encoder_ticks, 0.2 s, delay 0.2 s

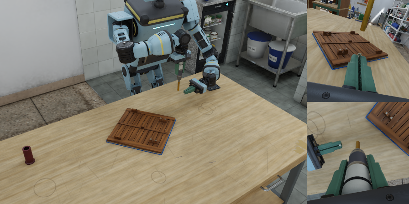R joints 111 29 -79 106 -87 100 76, 449 -100 293, 1 0 -100, 2 -100 0, 31. L joints 49 27 -53 91 -58 42 -84, 446 -32 130, 5 -100 -8, -100 -5 3, 2. Torso joints 459. Base. Camera 1628 -1096 1143, -67 47 -57, 56 83 3
3306,2377,1144,3252,1054,3191,2917,31,2604,2354,1446,3082,1392,2522,1093,2,459,0,0,2048

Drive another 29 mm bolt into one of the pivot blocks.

3301,2326,1140,3239,1050,3185,2954,1,2609,2304,1439,3050,1377,2509,1069,0,459,0,0,2048
